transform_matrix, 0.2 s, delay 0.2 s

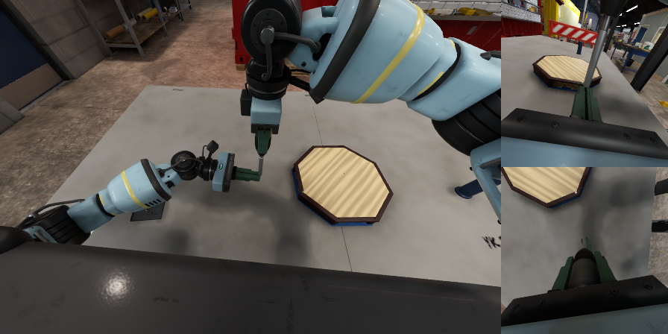R 461 1 264, 1 0 -100, -100 -1 -1, 36. L 462 12 112, 1 -99 -15, -100 -1 1, 2. Base. Head 5 54. Camera 189 6 536, 58 5 -81, 9 -100 0
right matrix: 0.006 -1.000 0.009 0.461 -1.000 -0.006 -0.003 0.001 0.003 -0.009 -1.000 0.264; gripper: 0.036
left matrix: 0.008 -1.000 0.010 0.462 -0.148 -0.011 -0.989 0.012 0.989 0.007 -0.148 0.112; gripper: 0.002
base: 0.000 0.000 0.000
head: 0.086 0.944

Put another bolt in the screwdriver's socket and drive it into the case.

right matrix: 0.006 -1.000 0.007 0.461 -1.000 -0.006 -0.002 0.001 0.002 -0.007 -1.000 0.265; gripper: 0.000
left gripper: 0.005
